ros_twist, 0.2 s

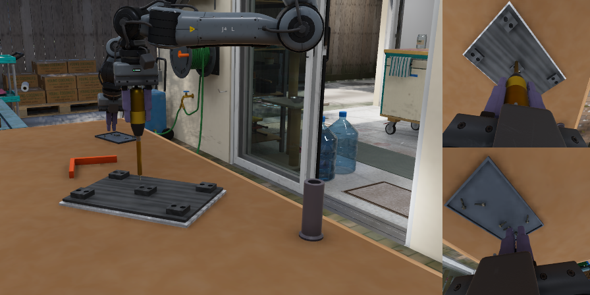R 281 -524 41, 4 -29 -96, 100 -3 5, 8. L 306 91 194, 0 0 -100, -100 9 0, 35. Base. Camera 517 1144 400, -36 -90 -26, -93 37 1

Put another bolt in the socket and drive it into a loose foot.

right_twist: {linear: {x: 0.000, y: 0.000, z: 0.000}, angular: {x: 0.00, y: 0.00, z: 0.00}}
right_gripper: {position: 0.009}
left_twist: {linear: {x: 0.000, y: 0.000, z: 0.000}, angular: {x: 0.00, y: 0.00, z: 0.00}}
left_gripper: {position: 0.026}
cmd_vel: {linear: {x: 0.000, y: 0.000}, angular: {z: 0.00}}
